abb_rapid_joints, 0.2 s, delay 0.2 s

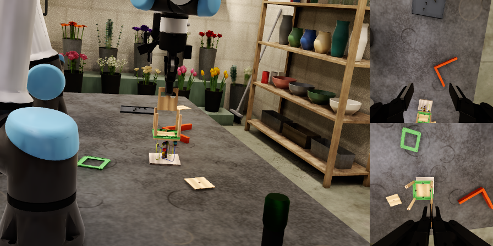R joints 38 8 102 110 90 49, 392 10 211, 1 -1 -100, 18 98 -1, 1. L joints 1 -15 117 102 90 -90, 430 281 251, 0 1 -100, 100 -1 0, 68. Camera 67 -1169 439, 30 92 -26, 95 -28 10
T_ROB_R: MoveAbsJ [38.3,7.7,102.1,110.1,90.5,48.7], vmax, fine, tool0;
T_ROB_R: g_MoveTo 0.8;
T_ROB_L: MoveAbsJ [0.6,-15.3,117.4,102.5,89.9,-89.7], vmax, fine, tool0;
T_ROB_L: g_MoveTo 68.5;

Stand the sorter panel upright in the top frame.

T_ROB_R: MoveAbsJ [38.2,8.4,103.1,111.8,90.3,48.6], vmax, fine, tool0;
T_ROB_R: g_MoveTo 0.0;
